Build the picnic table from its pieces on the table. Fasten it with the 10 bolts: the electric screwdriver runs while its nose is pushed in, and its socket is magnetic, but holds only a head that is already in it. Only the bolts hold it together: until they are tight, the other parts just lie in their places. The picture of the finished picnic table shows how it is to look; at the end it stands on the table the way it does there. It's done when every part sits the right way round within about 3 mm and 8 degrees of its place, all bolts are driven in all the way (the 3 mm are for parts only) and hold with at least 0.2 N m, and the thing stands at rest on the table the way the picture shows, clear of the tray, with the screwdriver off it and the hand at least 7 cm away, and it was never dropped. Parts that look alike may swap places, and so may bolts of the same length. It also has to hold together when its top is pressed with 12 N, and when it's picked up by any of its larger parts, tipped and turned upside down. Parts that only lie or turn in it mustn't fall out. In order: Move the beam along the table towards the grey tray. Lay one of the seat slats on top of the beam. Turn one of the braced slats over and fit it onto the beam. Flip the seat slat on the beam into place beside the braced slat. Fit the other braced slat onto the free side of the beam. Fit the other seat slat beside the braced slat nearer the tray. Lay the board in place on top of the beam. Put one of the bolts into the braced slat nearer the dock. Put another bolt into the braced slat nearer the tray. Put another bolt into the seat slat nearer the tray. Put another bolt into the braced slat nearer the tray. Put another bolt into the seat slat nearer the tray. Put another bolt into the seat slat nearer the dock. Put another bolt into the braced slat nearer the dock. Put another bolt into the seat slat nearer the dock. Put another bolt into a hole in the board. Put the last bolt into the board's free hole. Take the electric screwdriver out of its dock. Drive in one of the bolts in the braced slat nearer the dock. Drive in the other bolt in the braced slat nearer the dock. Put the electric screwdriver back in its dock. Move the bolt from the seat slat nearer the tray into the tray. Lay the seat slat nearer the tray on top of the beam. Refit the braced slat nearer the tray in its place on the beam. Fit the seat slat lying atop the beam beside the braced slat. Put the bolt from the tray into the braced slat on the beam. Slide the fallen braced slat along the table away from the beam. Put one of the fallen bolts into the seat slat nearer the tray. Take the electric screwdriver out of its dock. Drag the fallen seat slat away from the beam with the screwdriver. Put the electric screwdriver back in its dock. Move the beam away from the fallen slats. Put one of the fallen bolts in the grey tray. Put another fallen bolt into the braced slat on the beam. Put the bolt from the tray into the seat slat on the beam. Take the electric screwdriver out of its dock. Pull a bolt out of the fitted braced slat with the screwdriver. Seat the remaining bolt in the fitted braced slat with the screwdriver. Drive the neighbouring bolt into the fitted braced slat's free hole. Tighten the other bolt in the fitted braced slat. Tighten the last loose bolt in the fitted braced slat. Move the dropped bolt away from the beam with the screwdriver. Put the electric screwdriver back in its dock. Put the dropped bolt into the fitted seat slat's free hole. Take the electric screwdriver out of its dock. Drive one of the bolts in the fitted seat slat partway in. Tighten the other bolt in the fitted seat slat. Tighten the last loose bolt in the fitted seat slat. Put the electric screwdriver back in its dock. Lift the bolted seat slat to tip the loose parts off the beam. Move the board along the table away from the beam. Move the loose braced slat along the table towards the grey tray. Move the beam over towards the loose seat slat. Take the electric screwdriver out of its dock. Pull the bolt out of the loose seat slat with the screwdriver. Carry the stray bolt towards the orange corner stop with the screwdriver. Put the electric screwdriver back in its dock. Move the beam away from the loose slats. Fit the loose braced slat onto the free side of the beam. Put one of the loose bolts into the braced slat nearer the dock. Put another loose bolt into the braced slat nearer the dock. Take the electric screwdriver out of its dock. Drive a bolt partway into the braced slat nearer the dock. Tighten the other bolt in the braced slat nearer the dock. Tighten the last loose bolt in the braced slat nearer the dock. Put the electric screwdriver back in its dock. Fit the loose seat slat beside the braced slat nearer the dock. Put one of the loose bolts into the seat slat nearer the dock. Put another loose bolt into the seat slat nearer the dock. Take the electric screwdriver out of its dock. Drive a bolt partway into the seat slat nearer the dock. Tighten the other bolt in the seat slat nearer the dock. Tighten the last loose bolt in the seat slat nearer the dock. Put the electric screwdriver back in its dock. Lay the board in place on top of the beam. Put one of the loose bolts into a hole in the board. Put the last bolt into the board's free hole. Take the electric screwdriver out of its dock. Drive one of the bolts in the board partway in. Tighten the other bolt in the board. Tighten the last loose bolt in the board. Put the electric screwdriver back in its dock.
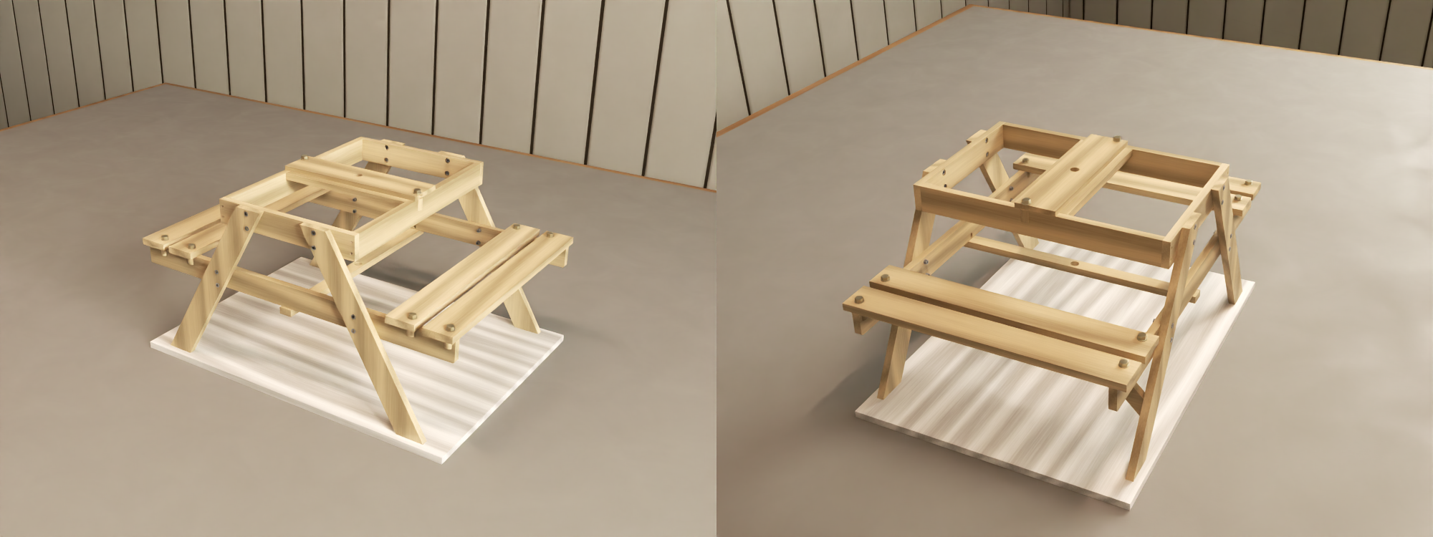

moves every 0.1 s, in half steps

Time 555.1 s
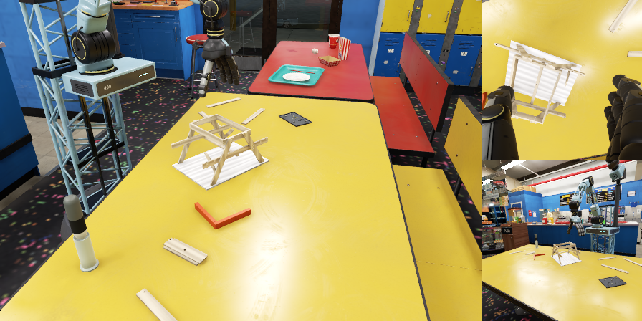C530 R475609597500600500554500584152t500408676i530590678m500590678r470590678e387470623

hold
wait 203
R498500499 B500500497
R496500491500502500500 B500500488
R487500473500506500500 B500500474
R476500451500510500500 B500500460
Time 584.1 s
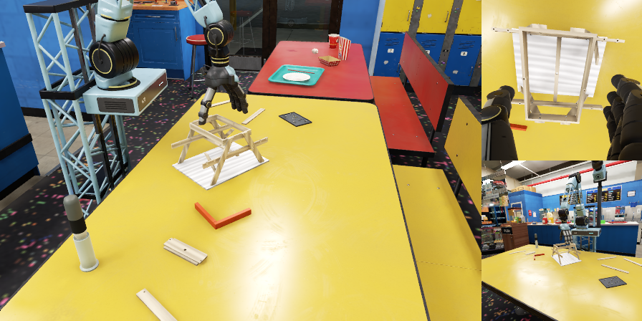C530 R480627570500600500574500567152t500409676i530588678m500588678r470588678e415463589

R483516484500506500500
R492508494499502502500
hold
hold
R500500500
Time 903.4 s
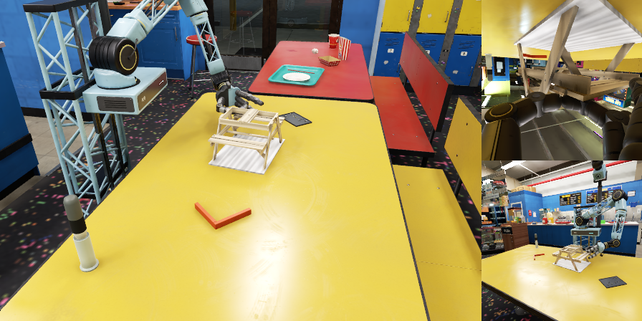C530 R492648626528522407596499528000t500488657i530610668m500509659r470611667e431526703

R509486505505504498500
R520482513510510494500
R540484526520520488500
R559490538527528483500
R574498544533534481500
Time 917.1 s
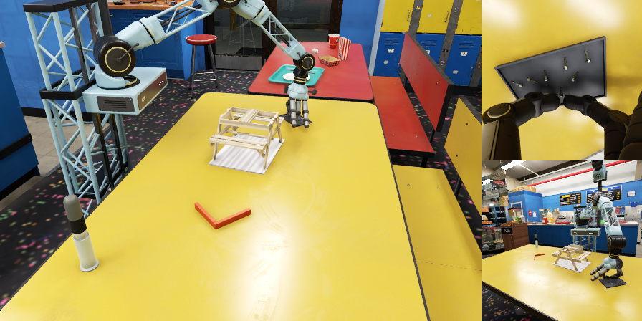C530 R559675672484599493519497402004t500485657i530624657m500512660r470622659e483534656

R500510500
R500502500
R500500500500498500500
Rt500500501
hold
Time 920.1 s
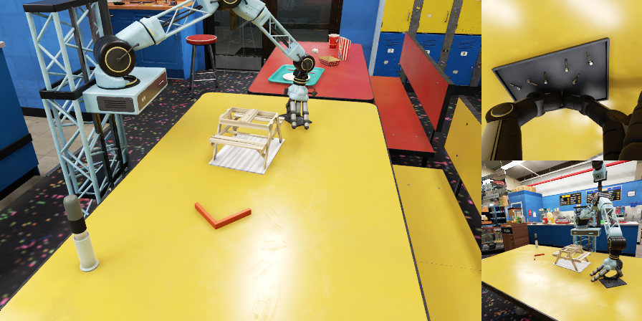C530 R559677672484599493520497402000t500488659i530624657m500510661r470621660e483535657

Rt500500499m500499499r500503498
R498500499i500498501r500502498
R498494499i500498502r500501499
R501486498r500498502
R501480498i500497502r500497502
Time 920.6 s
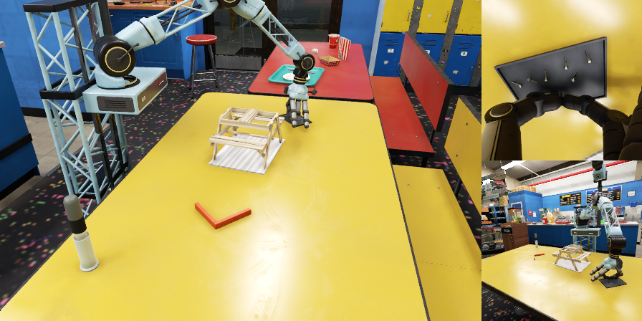C530 R559676672484599493520497402000t500487658i530623658m500510660r470623659e483534656

R500478500i500499501r500498502
R498478499i500499501
R498486499i500499501r500499501
Ri500499500r500500499
Rr500501499
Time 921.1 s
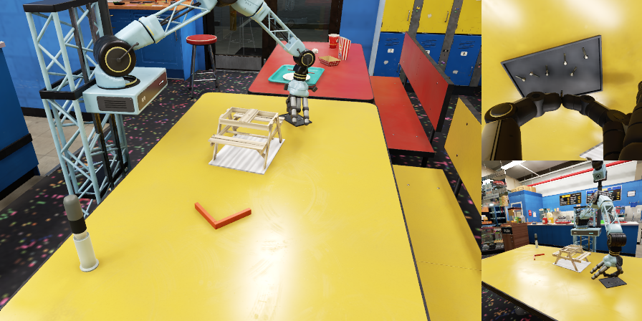C530 R559671672484599493520497402000t500487658i530620661m500510660r470619661e482531656

Ri500499500r500499500
Rr500499501
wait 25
R500498500i500500501m500498499
R497492496499498502500t500501499i500498502m500498498r500497502
R492482494496496503500t500502499i500495504m500497498r500495504
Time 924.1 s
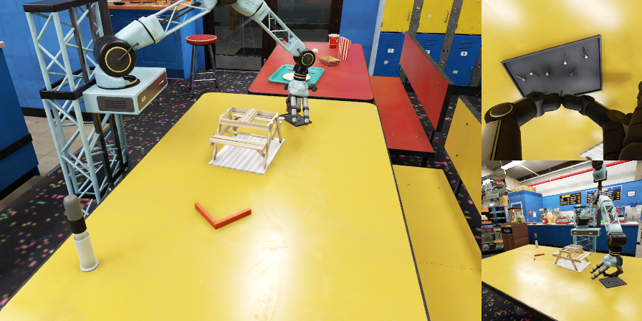C530 R559671672484598493520497402000t500487658i530620661m500510660r470619662e482531656

R482470488490490506500i500496503r500494504
R469460481483482511500i500495504r500495504
R454454471475470516500i500495503
R442452464469462520500r500498502
R434454458463458523500
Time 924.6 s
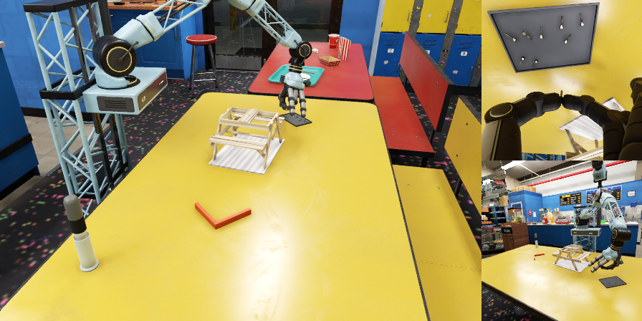C530 R549660665477593472542484411000t500487658i530611667m500510660r470612667e475525662

R426462456459458526500r500499500
R422466456459456526500i500500501r500501499
R419468457461454527500r500501499
R422468456459454526500r500499500
R424472455459454526500i500500499
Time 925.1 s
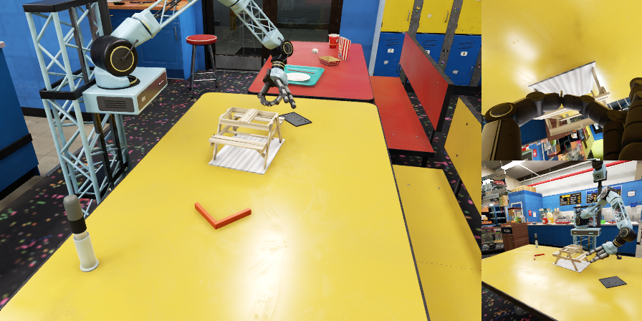C530 R531651653477574437574472440000t500487658i530612668m500510660r470612667e462521676

R423476452459454526500i500502498
R423476450459454526500i500501499
R421478449459454526500i500499500e438496553
R419482448459452526500i500498501
R419488448460454524500
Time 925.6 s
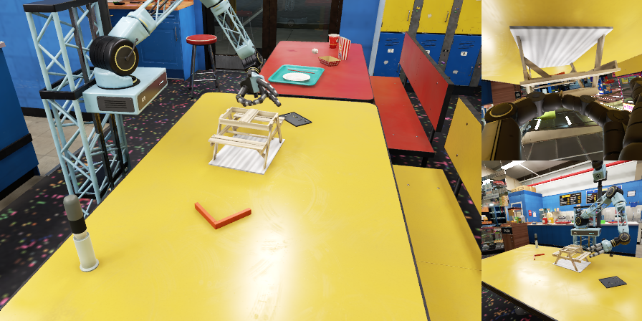C530 R511644639497543410597478487000t500487658i530611667m500510660r470610668e446519690

R421494453461456522500
R431504459466462521500
R445514468474468515500
R464520478483480511500
R481522490490490506500
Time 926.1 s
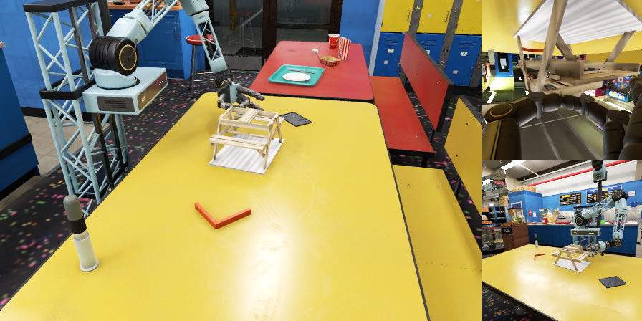C530 R493645627526517405596498527000t500487658i530610668m500510660r470610668e432526703

R494518494
R497512496
R499506497
hold
hold
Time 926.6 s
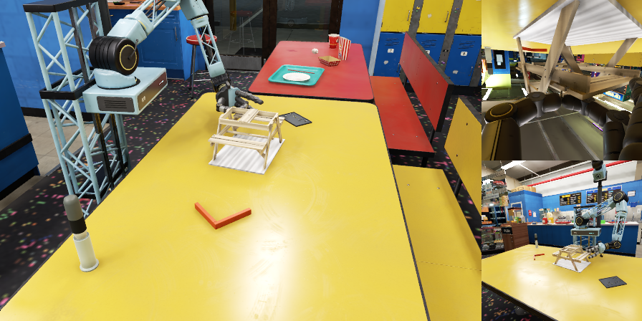C530 R492648627528515405596500528000t500487658i530610668m500510660r470610668e432529705

hold
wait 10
R499502497
R500504496
R500504496
hold
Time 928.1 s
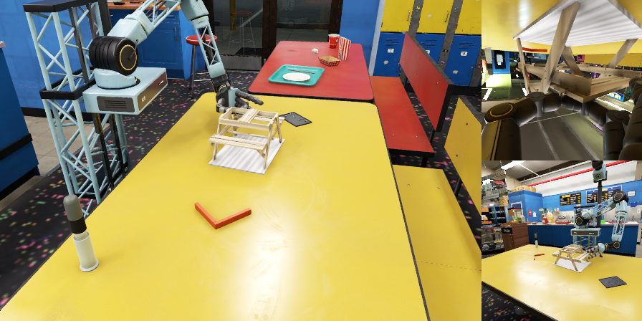C530 R492648626527515405596500528000t500487658i530610668m500510660r470610668e433530705

hold
hold
R500502500m500498499
hold
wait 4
Rm500497499
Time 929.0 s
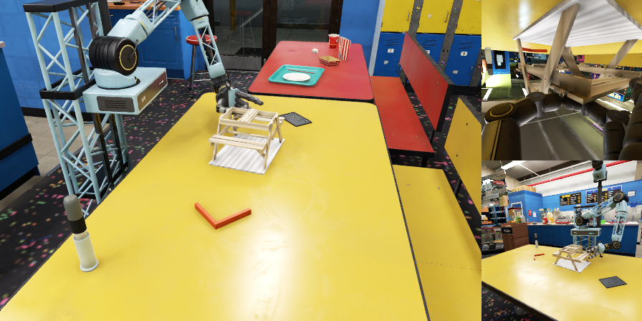C530 R492649626528516405596500528000t500487658i530610668m500510660r470610668e433530705

R500502500
R500504500
R500504500
hold
R498500499
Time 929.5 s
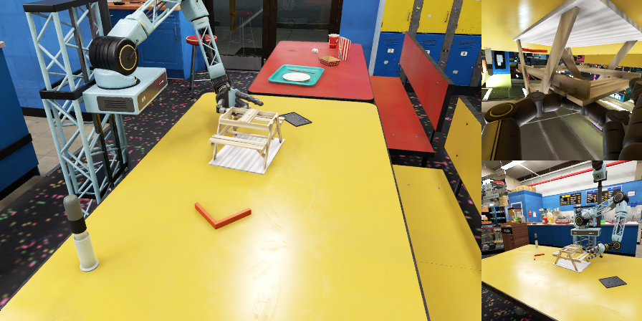C530 R492649626528516405596500528000t500487658i530610668m500510660r470610668e433531705

hold
hold
hold
Rt500501500m500499500
Rt500499500m500501500
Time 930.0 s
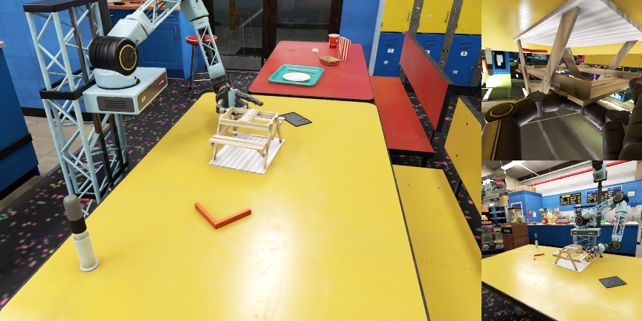C530 R492649626528516405596500528000t500488658i530610668m500509660r470610668e433531705

hold
Rt500498500m500502500
Rt500498500i500505497m500503500r500505497
Ri500509494r500509494
Ri500511492r500510493
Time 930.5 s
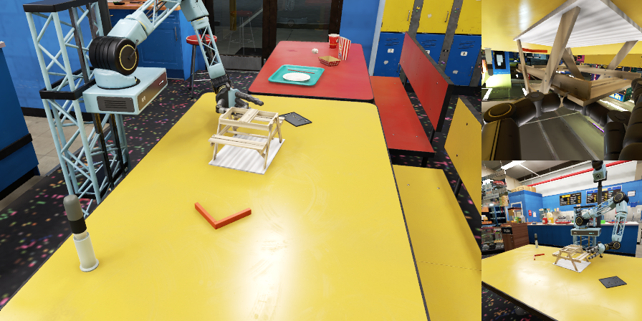C530 R492649626528516405596500528003t500486658i530615665m500512660r470614665e433531705

Ri500509493r500509493
Ri500506495r500506495
hold
Rr500502498
Ri500501499
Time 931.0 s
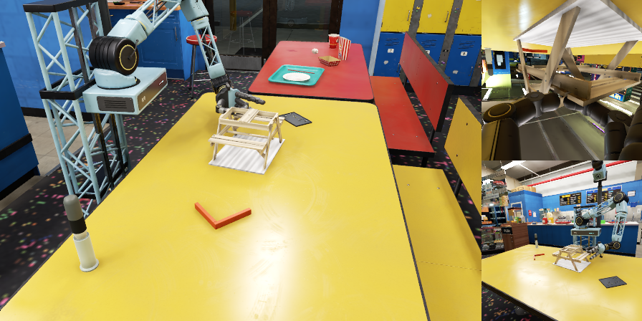C530 R492649626528516405596500528004t500486658i530624658m500513660r470624658e433531705

Rr500501499
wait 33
R500494500
R499488502
R500484504
R500482509t500499500m500501500
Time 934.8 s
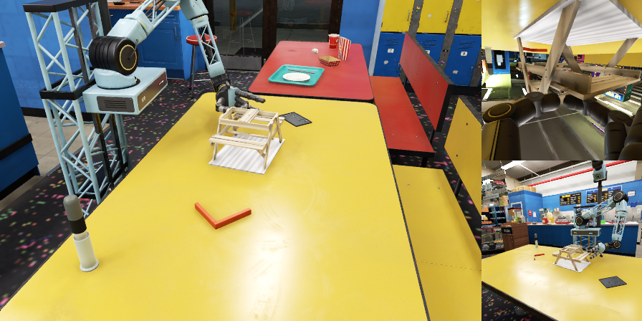C530 R492647627528516405596500528004t500486658i530624657m500513660r470624657e432529705

R508480515505504498500t500495500m500504500
R521478525512510495500t500493500m500507500
R541482533523518492500
R561490539532524487500
R579496540539532482500
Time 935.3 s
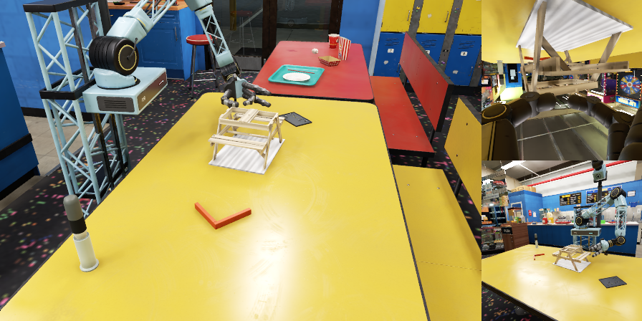C530 R500643634517529406598490515017t500479658i530624657m500519660r470624657e436519697

R588502536543536480500
R592506536545538479500
R592510540545538479500
R587516540545540479500
R584520538545540476500
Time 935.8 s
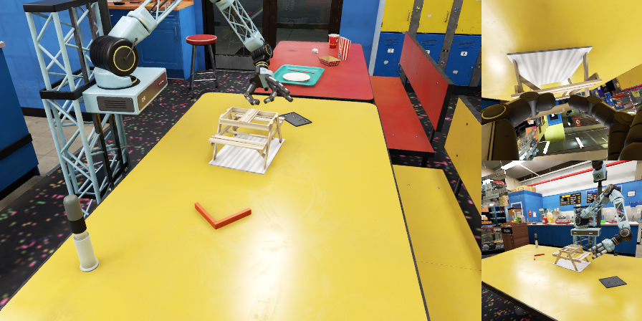C530 R523646646495563423592474472018t500479658i530624657m500520660r470624657e453515680

R583524535545542476500
R580526536544542478500
R580532534542542477500
R577534534540542476500
R577536534540542476500
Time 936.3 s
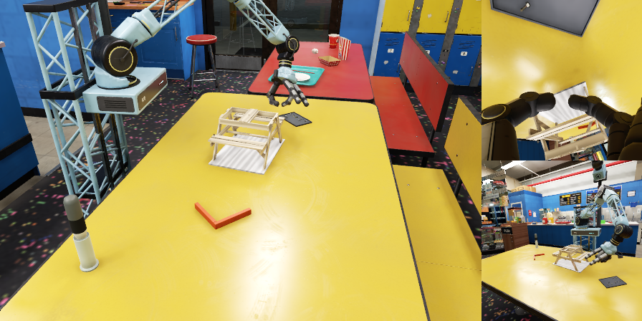C530 R545654656487588455567474430018t500479658i530624657m500520660r470624657e468518666

R578540533540542476500
R575544533540542476500
R571546533537542477500
R560546528534536479500
R548542521527530483500
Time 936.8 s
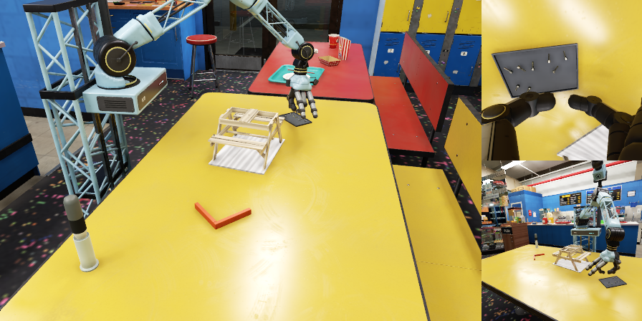C530 R565665666495599490531492405018t500479658i530624657m500520660r470624657e479525654

R529532513517520489500
R511524508510510494500
R502514505
R499504502
R500500500501500498500
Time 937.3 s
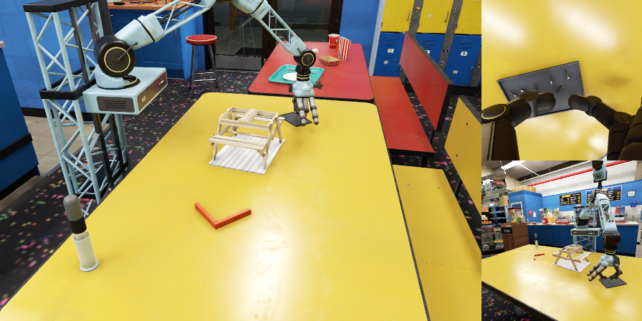C530 R569670668500600498522499402018t500479658i530624657m500520660r470624657e482527651

hold
hold
hold
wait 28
R500504500
R499512502
